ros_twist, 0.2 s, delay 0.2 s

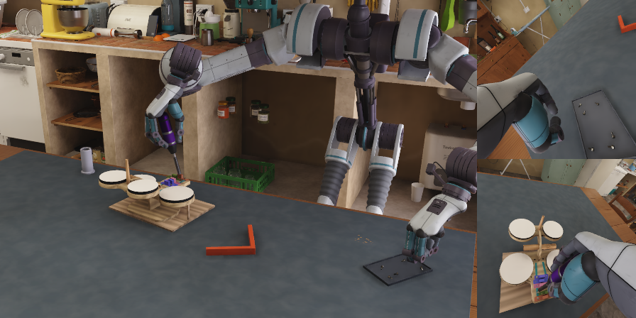R 653 -425 972, -10 22 -97, 69 -69 -22, 25, tips 22 36 153, 33 80 154, 9 83 153. L 781 362 830, 0 0 -100, -91 42 0, 0, tips 24 -44 134, 27 -72 136, 9 -54 93. Base. Camera 2017 472 1547, -84 -41 -37, -44 90 0

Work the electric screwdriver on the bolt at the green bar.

right_twist: {linear: {x: -0.011, y: -0.004, z: -0.035}, angular: {x: 0.00, y: 0.00, z: 0.00}}
right_gripper: {position: 0.010}
right_thumb: {thumb_x: 0.000, thumb_y: 0.000, thumb_z: 0.000}
right_index: {index_x: 0.000, index_y: 0.000, index_z: 0.000}
right_middle: {middle_x: 0.000, middle_y: 0.000, middle_z: 0.000}
left_twist: {linear: {x: 0.000, y: 0.000, z: 0.000}, angular: {x: 0.00, y: 0.00, z: 0.00}}
left_gripper: {position: 0.000}
left_thumb: {thumb_x: 0.000, thumb_y: 0.000, thumb_z: 0.000}
left_index: {index_x: 0.000, index_y: 0.000, index_z: 0.000}
left_middle: {middle_x: 0.000, middle_y: 0.000, middle_z: 0.000}
cmd_vel: {linear: {x: 0.000, y: 0.000}, angular: {z: 0.00}}
